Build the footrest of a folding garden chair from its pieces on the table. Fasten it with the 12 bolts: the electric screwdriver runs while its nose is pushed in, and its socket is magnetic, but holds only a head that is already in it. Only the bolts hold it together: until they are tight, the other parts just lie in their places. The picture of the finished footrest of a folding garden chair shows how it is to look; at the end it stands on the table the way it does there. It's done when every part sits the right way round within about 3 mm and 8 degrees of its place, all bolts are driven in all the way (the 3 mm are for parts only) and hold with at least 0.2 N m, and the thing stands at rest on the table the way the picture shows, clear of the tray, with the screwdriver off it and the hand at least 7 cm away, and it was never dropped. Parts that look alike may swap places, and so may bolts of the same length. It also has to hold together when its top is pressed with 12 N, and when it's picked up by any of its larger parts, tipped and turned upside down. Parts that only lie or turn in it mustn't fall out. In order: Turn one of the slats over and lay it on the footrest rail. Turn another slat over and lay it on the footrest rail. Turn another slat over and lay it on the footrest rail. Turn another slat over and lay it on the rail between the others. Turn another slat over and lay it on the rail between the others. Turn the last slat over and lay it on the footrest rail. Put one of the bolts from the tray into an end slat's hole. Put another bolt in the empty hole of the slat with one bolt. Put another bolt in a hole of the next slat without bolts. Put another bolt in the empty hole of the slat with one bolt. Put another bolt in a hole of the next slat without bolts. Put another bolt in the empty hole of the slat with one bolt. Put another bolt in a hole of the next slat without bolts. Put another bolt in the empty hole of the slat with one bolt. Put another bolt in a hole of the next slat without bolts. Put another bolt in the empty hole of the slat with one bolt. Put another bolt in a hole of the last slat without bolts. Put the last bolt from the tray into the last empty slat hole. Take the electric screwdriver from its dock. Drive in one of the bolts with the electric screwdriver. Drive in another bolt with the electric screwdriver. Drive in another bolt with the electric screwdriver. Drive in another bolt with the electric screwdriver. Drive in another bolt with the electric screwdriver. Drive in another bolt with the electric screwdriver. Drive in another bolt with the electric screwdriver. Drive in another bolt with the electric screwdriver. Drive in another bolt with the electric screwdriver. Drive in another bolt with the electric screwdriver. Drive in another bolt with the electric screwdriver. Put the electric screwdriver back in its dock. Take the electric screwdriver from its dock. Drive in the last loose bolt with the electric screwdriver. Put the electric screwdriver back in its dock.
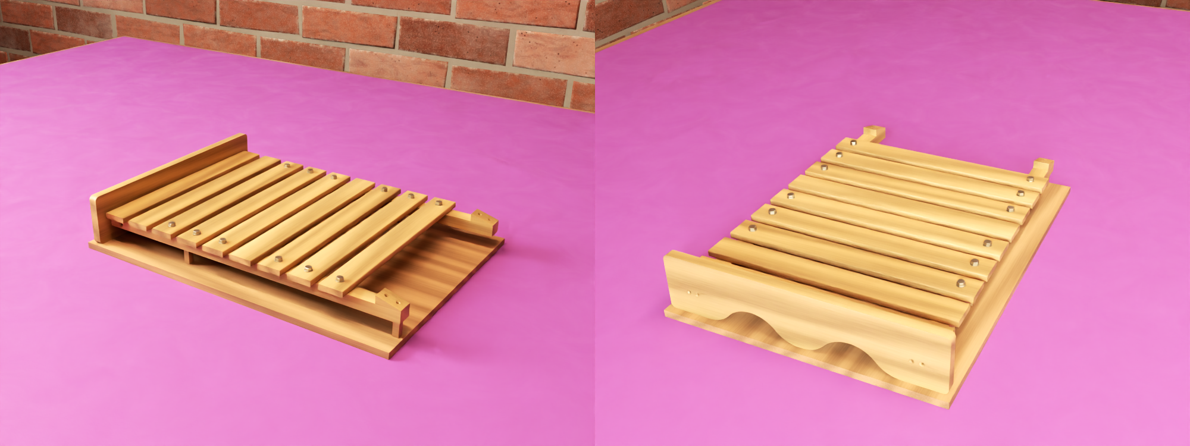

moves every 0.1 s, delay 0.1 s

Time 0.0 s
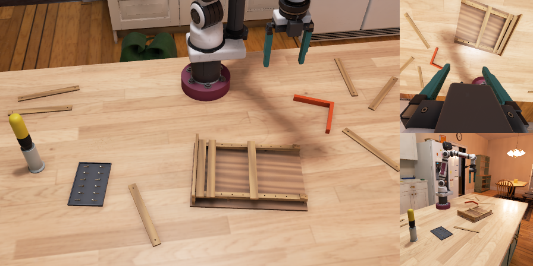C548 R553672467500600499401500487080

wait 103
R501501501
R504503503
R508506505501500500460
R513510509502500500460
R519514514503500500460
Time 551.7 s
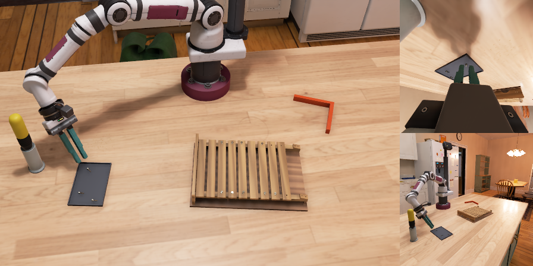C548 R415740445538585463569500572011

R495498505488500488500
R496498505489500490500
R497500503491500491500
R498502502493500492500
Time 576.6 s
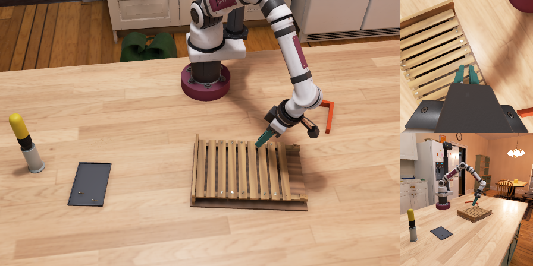C548 R539732452465591522552499586011

R450498484499493498500
R450497486499493498500
R449496487499493498500
R448498487499493498500
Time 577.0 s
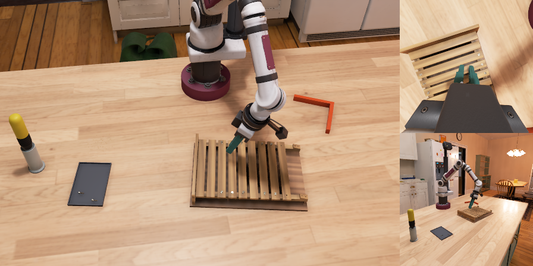C548 R518731446468593517543498590011

R448498486499493498500
R449497485499493499500
R450496485498493499500
R449496486498493498500
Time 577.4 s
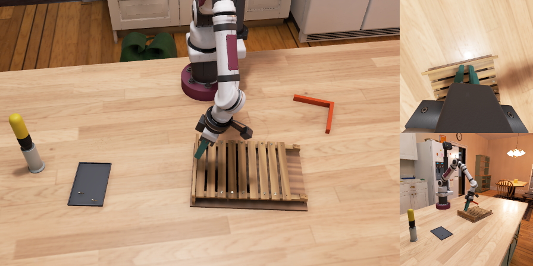C548 R495730441471595513534497594011

R448497487499493498500
R449497486499493498500
R450497486499493498500
R449498487499493499500
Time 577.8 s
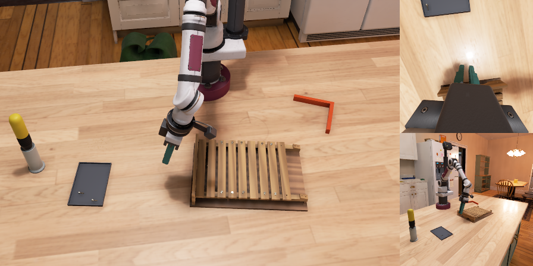C548 R473729435474596509524498597011

R448498487498493499500
R448499486498493498500
R449499486499493498500
R448499486499493498500
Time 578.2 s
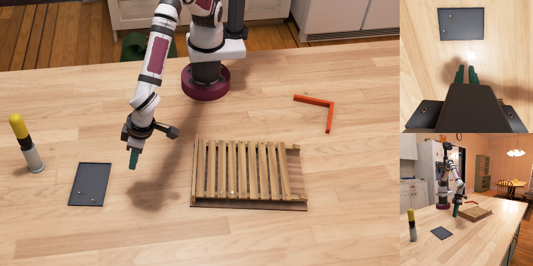C548 R451728430477597505514498599011

R449501486498494498500
R451503486498495499500
R456507488499496500500
R463511490499497500500
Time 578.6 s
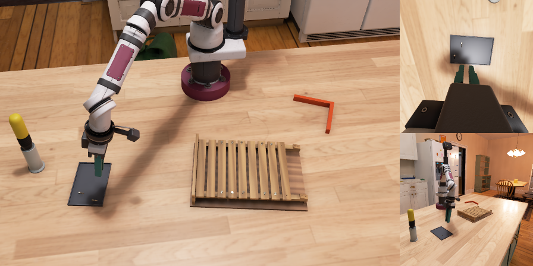C548 R429729424481598502505499600011

R473514492
R483516495499499501500
R490515497
R495511498
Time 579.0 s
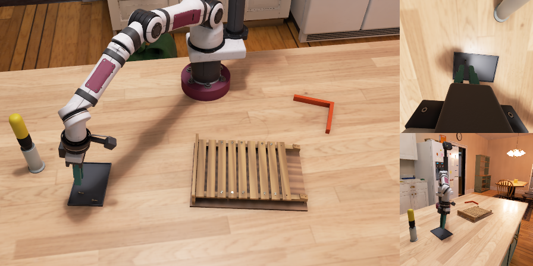C548 R417734421482598501502499600011

R498506498
R499503499
hold
hold
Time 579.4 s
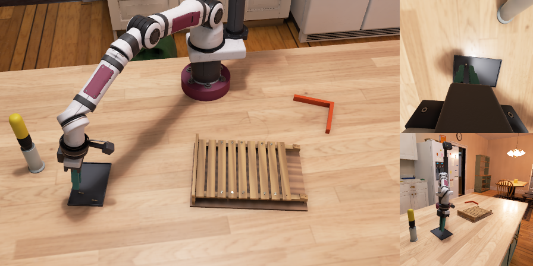C548 R416738421481598501502500600011

hold
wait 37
R499504500
R498509501500501500500
R497514501500502500500
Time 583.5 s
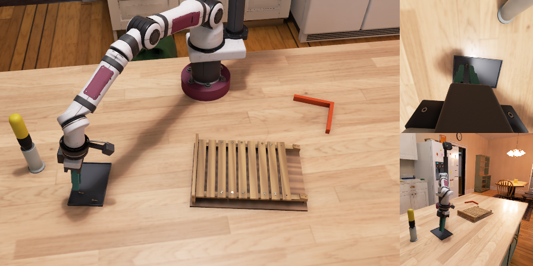C548 R415739421481598501502500600011

R497518500500502500500
R497516500
R499512500
R500508500
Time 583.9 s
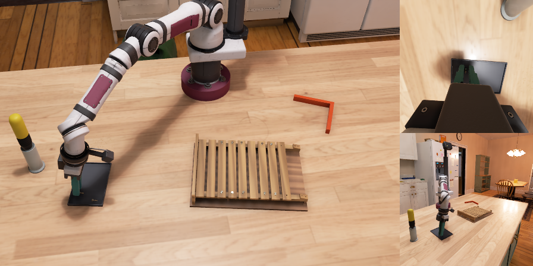C548 R414746421481598501505500600011

R500505499500500500497
R499502499500500500506
R500500500500500500497
hold
